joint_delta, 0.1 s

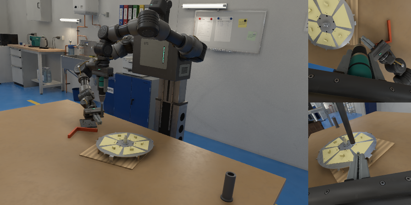R joints 48 41 -97 95 10 12 -129, 497 -66 858, 33 91 -24, 94 -34 0, 2. L joints 111 -8 -110 85 -69 23 9, 499 -46 1052, 0 0 -100, 10 -100 0, 36. Torso joints 790. Base. Camera 1362 953 1353, -77 -58 -26, -61 79 7

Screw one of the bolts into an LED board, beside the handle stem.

R494491503493507497496499 L501491499489500501496464 B500500500
